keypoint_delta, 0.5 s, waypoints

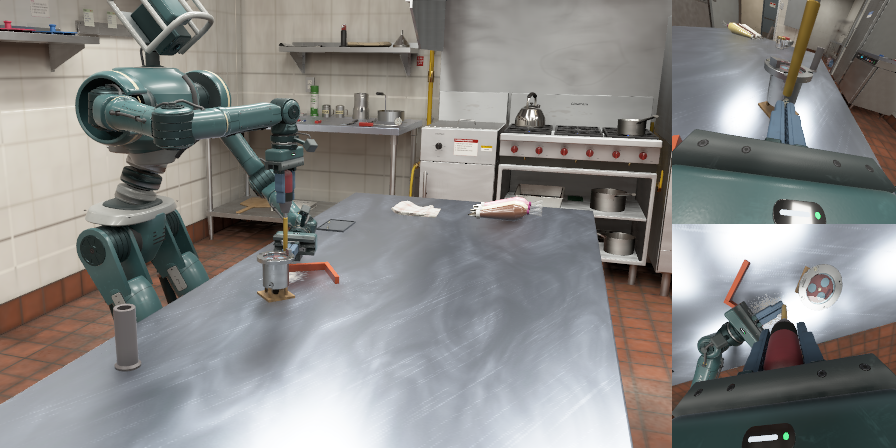R -120 324 1613, 1 100 -1, -43 -1 -90, 36. L -119 482 1626, -18 11 -98, -98 -1 18, 2. Base. Camera 553, 0 24 97, 100 -1 0

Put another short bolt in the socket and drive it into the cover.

R498505503485500468516500533 L500499500496500501504500499
